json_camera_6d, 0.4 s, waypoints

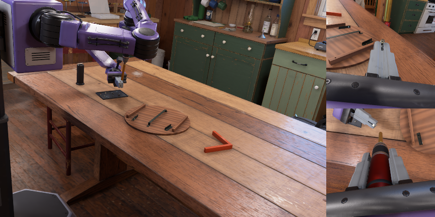R -163 -266 1470, -21 82 54, 83 44 -34, 31. L -211 -119 1609, 30 44 -84, -95 4 -32, 2. Base. Camera 639, 12 -92 -38
{"right": {"position": [-0.163, -0.266, 1.470], "rotation": [0.517, -0.375, 0.770, 0.829, 0.441, -0.342], "gripper": 0.031}, "left": {"position": [-0.211, -0.119, 1.609], "rotation": [0.108, -0.895, -0.433, -0.948, 0.040, -0.317], "gripper": 0.002}, "base": [0.000, 0.000, 0.000]}

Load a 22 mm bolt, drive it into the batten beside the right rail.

{"right": {"position": [-0.180, -0.248, 1.502], "rotation": [0.408, -0.315, 0.857, 0.904, 0.269, -0.332], "gripper": 0.000}, "left": {"position": [-0.206, -0.088, 1.611], "rotation": [0.156, -0.776, -0.611, -0.981, -0.047, -0.190], "gripper": 0.004}, "base": [0.000, 0.000, 0.000]}
